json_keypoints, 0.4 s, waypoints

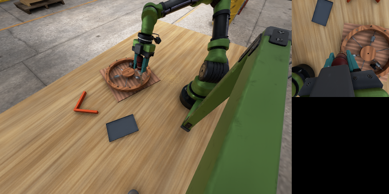R 303 130 170, -1 37 -93, 100 0 -1, 39. Camera 23 444 534, 34 -44 -83, -79 -61 0
{"arm": {"points": [305.0, 86.4, 281.7, 273.9, 130.4, 170.5, 333.1, 130.5, 169.7]}}

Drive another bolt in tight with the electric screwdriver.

{"arm": {"points": [304.4, 86.5, 275.1, 278.8, 129.3, 163.2, 328.2, 129.5, 162.8]}}
